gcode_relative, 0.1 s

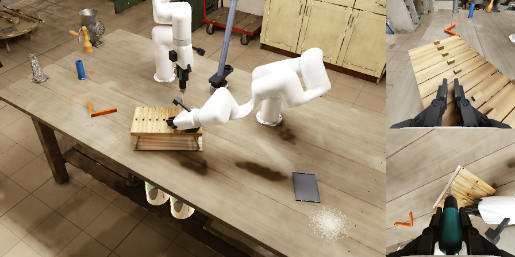R 353 14 298, 1 1 -100, 41 91 1, 31. L 485 53 140, 5 -87 -49, -100 -6 0, 12. Camera 1419 793 1126, -63 -42 -65, -56 83 0

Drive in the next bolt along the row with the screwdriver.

T1 G91 G1 X0.0 Y0.0 Z0.0 A0.0 B0.0 C0.0 S0.3
T2 G91 G1 X0.0 Y0.0 Z0.0 A0.0 B0.0 C0.0 S12.1
